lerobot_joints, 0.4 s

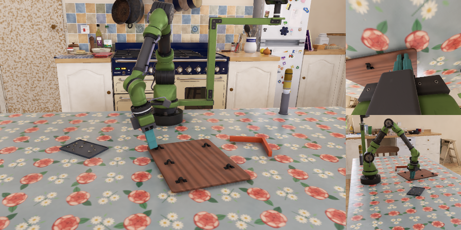R joints 4 30 -18 115 14 57 21, 346 -67 32, -6 25 -97, -98 -22 0, 6. Camera 1259 -83 433, -95 9 -31, 9 100 1
{"j1.pos": 3.8, "j2.pos": 29.5, "j3.pos": -17.8, "j4.pos": 115.2, "j5.pos": 13.6, "j6.pos": 56.7, "j7.pos": 20.8, "grip.pos": 7}

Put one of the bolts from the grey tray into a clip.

{"j1.pos": 4.0, "j2.pos": 30.1, "j3.pos": -17.5, "j4.pos": 115.3, "j5.pos": 14.2, "j6.pos": 56.0, "j7.pos": 20.7, "grip.pos": 0}
